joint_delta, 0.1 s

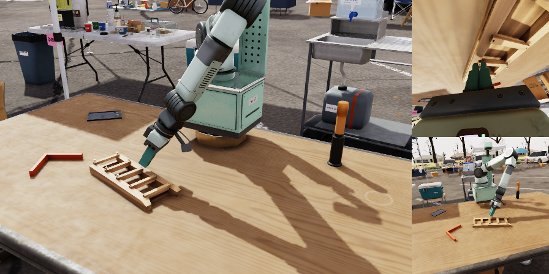R joints -46 62 -37 125 43 1 60, 401 -47 58, 21 -48 -85, 96 25 9, 6. Camera 1232 675 616, -78 -47 -40, -52 86 0

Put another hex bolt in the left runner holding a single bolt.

R502502503499501497501494
